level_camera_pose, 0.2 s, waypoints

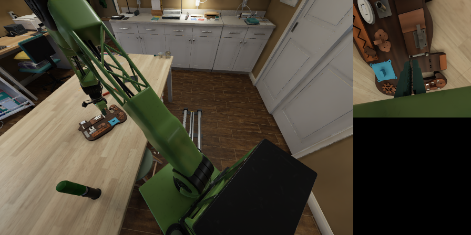R -533 676 570, -9 99 -10, -75 0 66, 6. Base. Camera 710, 0 78 63, 100 0 0
R367669393491599490425500566006 B500500500

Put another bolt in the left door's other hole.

R367670392491599490425500566000
